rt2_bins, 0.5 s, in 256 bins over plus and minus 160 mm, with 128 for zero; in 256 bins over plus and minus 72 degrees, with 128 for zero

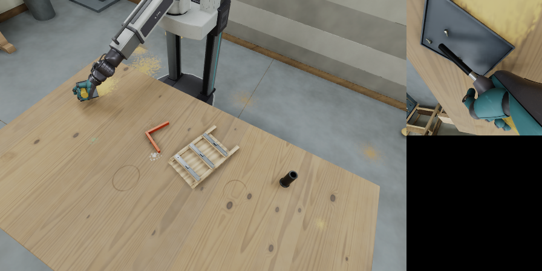R 743 -179 70, 77 -64 2, 14 14 -98, 0, tips 36 64 102, 19 31 74, 5 29 74, -8 26 68, -20 28 67. Base. Camera 1118 742 943, -50 -21 -84, -49 87 7

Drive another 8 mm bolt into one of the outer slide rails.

0 130 122 126 127 128 127 255 128 128 128 129 128 127 128 128 128 128 127 128 128 128 128 128 128 128
